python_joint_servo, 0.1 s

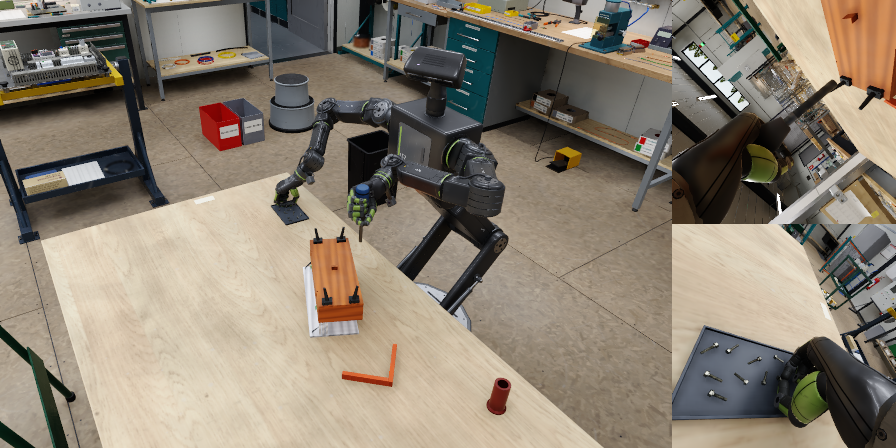R joints 33 75 -62 124 22 -69 88, 406 -356 -1, 3 -2 -100, 90 -44 4, 0, tips 18 39 106, 19 54 108, 6 43 74, -10 40 66, -21 39 59. L joints 107 50 -102 132 22 -102 5, 499 284 331, 48 87 -12, -85 50 18, 0, tips 15 -44 124, 17 -53 123, 6 -42 79, -10 -38 77, -22 -37 74. Torso joints 359. Base. Camera 1193 1204 1103, -45 -69 -56, -84 54 2
right.servo_j([0.575, 1.301, -1.090, 2.162, 0.380, -1.209, 1.543])
right.gripper.move(0.000)
right.move_thumb(0.018, 0.039, 0.106)
right.move_index(0.019, 0.054, 0.108)
right.move_middle(0.006, 0.043, 0.074)
right.move_ring(-0.010, 0.040, 0.066)
right.move_little(-0.021, 0.039, 0.059)
left.servo_j([1.874, 0.880, -1.782, 2.305, 0.389, -1.777, 0.086])
left.gripper.move(0.000)
left.move_thumb(0.015, -0.044, 0.124)
left.move_index(0.017, -0.053, 0.123)
left.move_middle(0.006, -0.042, 0.079)
left.move_ring(-0.010, -0.038, 0.077)
left.move_little(-0.022, -0.037, 0.074)
torso.move(0.359)
base.move(0.000, 0.000, 0.000)

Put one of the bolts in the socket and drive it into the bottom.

right.servo_j([0.572, 1.303, -1.091, 2.161, 0.379, -1.199, 1.538])
right.move_thumb(0.018, 0.042, 0.107)
right.move_index(0.020, 0.051, 0.108)
left.servo_j([1.875, 0.880, -1.778, 2.304, 0.396, -1.775, 0.086])
left.move_thumb(0.016, -0.055, 0.119)
left.move_index(0.019, -0.041, 0.118)
left.move_middle(0.006, -0.043, 0.074)
left.move_ring(-0.010, -0.041, 0.066)
left.move_little(-0.021, -0.039, 0.060)
